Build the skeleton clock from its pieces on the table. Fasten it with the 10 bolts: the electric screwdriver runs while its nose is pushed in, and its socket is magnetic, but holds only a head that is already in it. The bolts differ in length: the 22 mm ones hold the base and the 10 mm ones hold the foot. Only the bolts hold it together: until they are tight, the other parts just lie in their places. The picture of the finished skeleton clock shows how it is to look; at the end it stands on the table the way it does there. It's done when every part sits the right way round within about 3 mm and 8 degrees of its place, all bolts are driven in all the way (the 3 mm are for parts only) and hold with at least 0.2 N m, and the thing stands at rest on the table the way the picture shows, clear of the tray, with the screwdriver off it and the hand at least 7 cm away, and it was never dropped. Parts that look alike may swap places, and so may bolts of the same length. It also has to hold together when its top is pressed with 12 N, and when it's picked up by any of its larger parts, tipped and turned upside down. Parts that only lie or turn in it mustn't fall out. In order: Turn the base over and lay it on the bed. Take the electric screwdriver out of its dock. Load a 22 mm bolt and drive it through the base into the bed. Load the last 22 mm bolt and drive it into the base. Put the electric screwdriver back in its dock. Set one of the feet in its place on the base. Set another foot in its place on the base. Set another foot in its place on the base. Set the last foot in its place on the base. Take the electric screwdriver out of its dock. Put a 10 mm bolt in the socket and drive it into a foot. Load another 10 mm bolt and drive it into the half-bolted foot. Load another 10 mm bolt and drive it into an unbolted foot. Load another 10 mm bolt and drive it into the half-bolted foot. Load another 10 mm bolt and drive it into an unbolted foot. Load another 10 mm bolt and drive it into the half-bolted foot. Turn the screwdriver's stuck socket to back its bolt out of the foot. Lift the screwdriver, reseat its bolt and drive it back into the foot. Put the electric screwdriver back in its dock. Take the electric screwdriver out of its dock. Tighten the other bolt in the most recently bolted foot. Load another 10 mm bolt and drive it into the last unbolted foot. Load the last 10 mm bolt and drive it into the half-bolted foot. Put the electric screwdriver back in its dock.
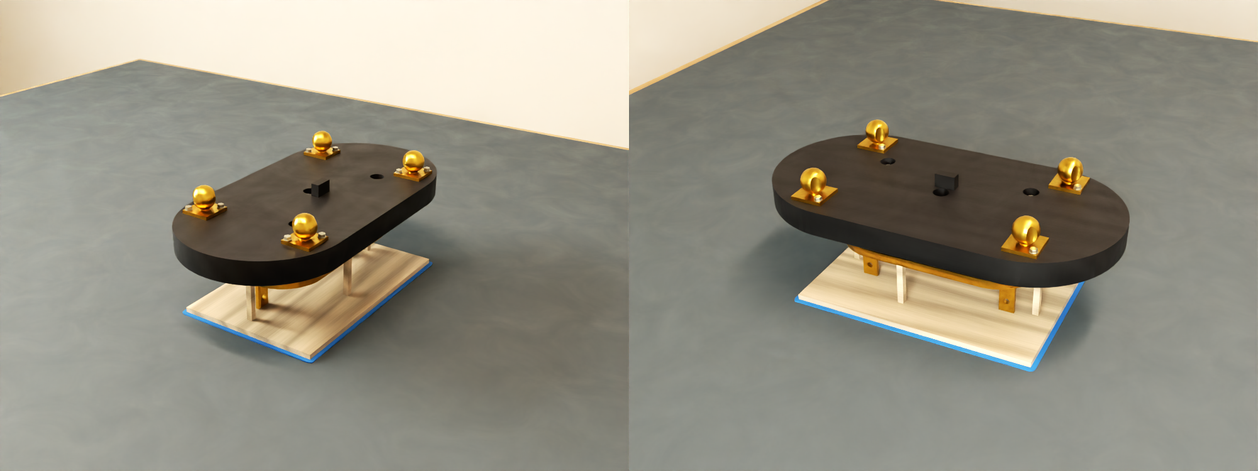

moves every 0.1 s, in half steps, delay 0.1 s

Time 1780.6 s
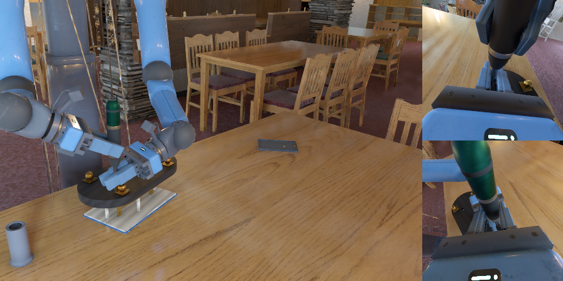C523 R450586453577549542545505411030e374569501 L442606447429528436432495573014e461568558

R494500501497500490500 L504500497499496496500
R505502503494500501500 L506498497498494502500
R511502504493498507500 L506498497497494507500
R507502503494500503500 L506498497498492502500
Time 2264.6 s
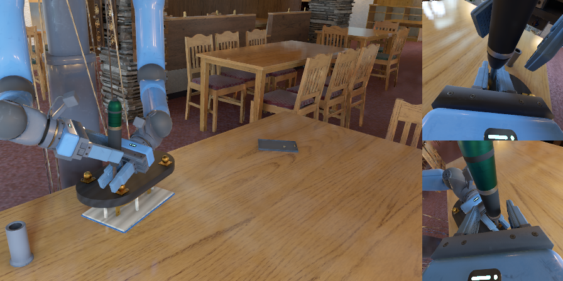C523 R449587452578545543545508411059e374569500 L444607446458536417410491542022e454572572

hold
hold
hold
hold
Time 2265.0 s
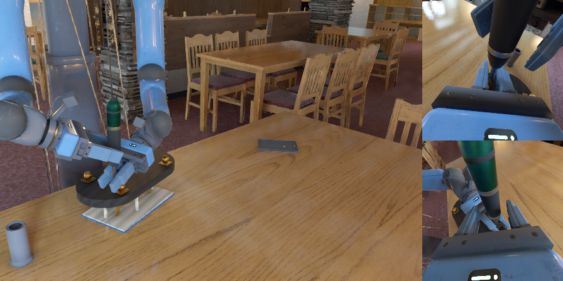C523 R449587452578545543545508411059e374569500 L444607446458536417410491542022e454572572

hold
hold
hold
hold
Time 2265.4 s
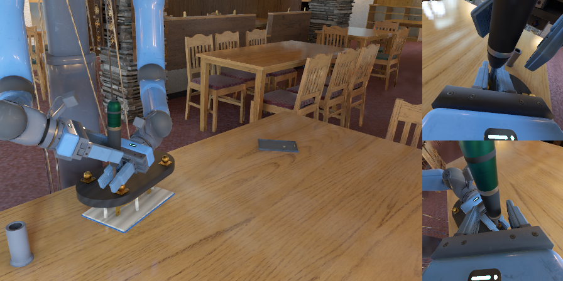C523 R449587452578545543545508411059e374569500 L444607446458536417410491542022e454572572

hold
hold
hold
hold
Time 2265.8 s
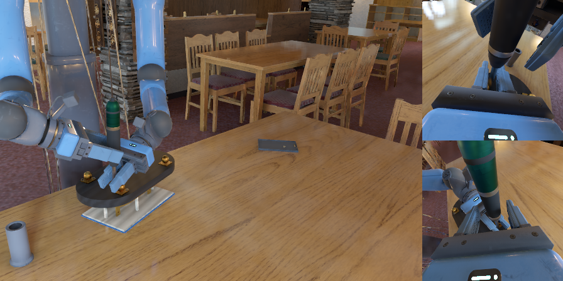C523 R449587452578545543545508411059e374569500 L444607446458536417410491542022e454572572

hold
hold
hold
hold
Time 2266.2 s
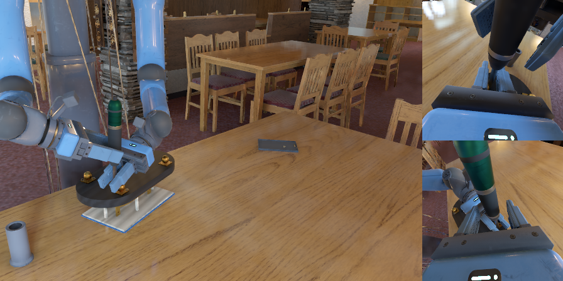C523 R449587452578545543545508411059e374569500 L444607446458536417410491542022e454572572

hold
hold
hold
hold
